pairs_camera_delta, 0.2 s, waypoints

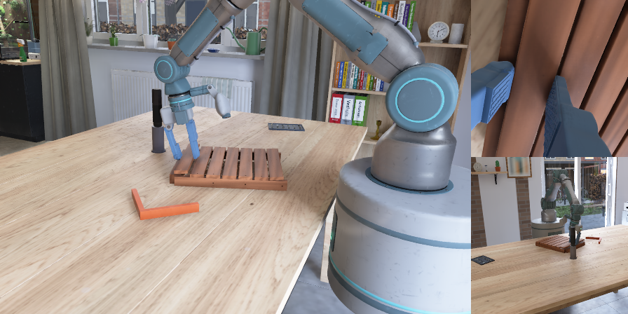R -121 -9 1136, 20 94 29, 98 -17 -10, 34. Base. Camera 405, 3 -95 -32

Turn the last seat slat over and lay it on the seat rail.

position x=+1 y=+5 z=+1 rotation rx=-0.5 ry=+0.0 rz=+0.0 grip=-9 | base forward=+0 left=-1 turn_left=+0.0
